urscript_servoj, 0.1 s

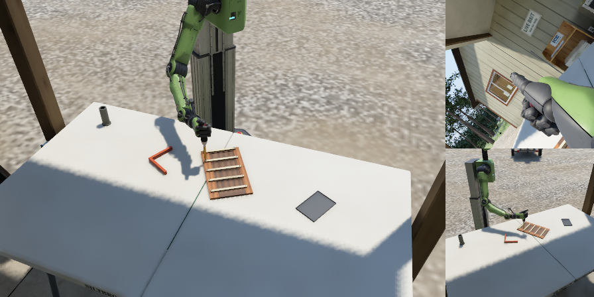R joints 7 34 63 29 123, 600 -406 221, 77 62 12, 61 -78 10, 0, tips 66 95 80, 22 36 66, 5 32 60, -11 31 61. Torso joints 763. Base. Camera 1699 -1058 1197, -65 40 -65, 53 85 -1
servoj([0.1223, 0.5906, 1.1032, 0.5106, 2.1544])
rq_move(255)
set_thumb([0.066, 0.095, 0.080])
set_index([0.022, 0.036, 0.066])
set_middle([0.005, 0.032, 0.060])
set_ring([-0.011, 0.031, 0.061])
set_torso([0.763])
set_base([0.000, 0.000, 0.0000])

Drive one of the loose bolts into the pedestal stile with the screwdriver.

servoj([0.1191, 0.5926, 1.1100, 0.5047, 2.1537])
set_thumb([0.064, 0.096, 0.080])
set_index([0.022, 0.038, 0.061])
set_middle([0.005, 0.036, 0.057])
set_ring([-0.011, 0.033, 0.056])
set_base([0.000, 0.000, 0.0005])
